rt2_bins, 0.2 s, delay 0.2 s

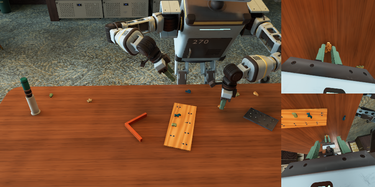R 451 -267 210, 0 63 -78, -100 3 2, 56. L 494 8 39, 0 -4 -100, -94 33 -2, 21. Base. Camera 1445 -440 893, -78 1 -63, 2 100 0

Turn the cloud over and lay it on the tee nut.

0 131 153 125 159 104 143 125 125 130 140 94 137 152 221 128 128 128
